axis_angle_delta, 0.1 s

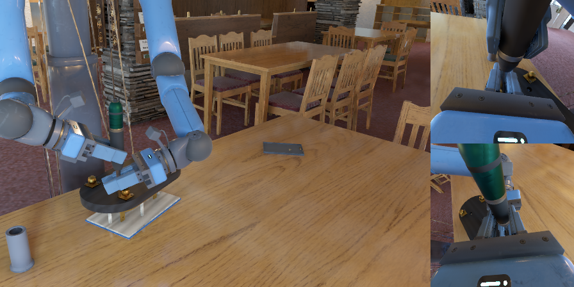R 528 -107 216, 11 87 -48, 99 -15 -3, 30. L 521 -127 139, -20 -93 -30, -98 20 3, 14. Base. Camera 1292 -403 573, -74 55 -38, 58 81 3

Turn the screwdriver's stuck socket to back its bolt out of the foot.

right position: -0.1 0.0 0.0; rotation: -0.91 0.19 0.37 0.2; gripper: 0.0
left position: 0.1 0.0 0.1; rotation: -0.85 -0.33 0.41 0.2; gripper: 0.0
base: 0.0 0.0 0.0
